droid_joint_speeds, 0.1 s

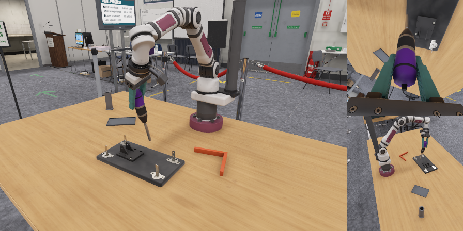R joints -8 39 68 -59 110 60, 428 -37 992, -24 -43 -87, 96 4 -28, 36. Camera 907 503 1232, -73 -57 -38, -62 79 0

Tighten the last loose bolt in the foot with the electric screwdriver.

[0.33, -0.38, 0.55, 0.29, -0.73, 0.79, 0.67]
